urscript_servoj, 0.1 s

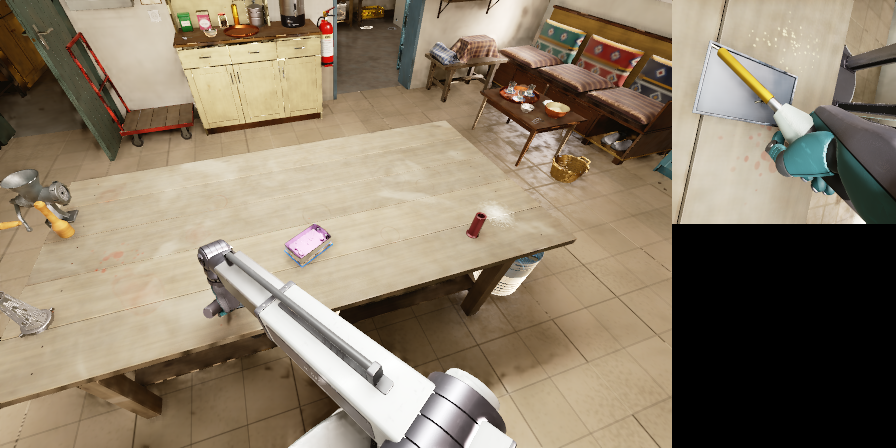R joints -31 75 177 13 -83 145, 571 379 28, 9 63 -77, -50 -64 -58, 0, tips 37 65 102, 19 31 75, 5 29 74, -8 25 72, -21 28 72. Torso joints 685. Base. Camera 30 151 904, 66 -19 -73, -27 -96 0
servoj([-0.5378, 1.3043, 0.177, 0.2336, -1.4467, 2.5317])
rq_move(255)
set_thumb([0.037, 0.065, 0.102])
set_index([0.019, 0.031, 0.075])
set_middle([0.005, 0.029, 0.074])
set_ring([-0.008, 0.025, 0.072])
set_little([-0.021, 0.028, 0.072])
set_torso([0.685])
set_base([0.000, 0.000, 0.0000])

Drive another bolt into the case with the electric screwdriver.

servoj([-0.5369, 1.3050, 0.178, 0.2344, -1.4516, 2.5261])
set_thumb([0.035, 0.075, 0.096])
set_index([0.018, 0.031, 0.053])
set_middle([0.005, 0.030, 0.064])
set_ring([-0.007, 0.027, 0.052])
set_little([-0.018, 0.028, 0.046])
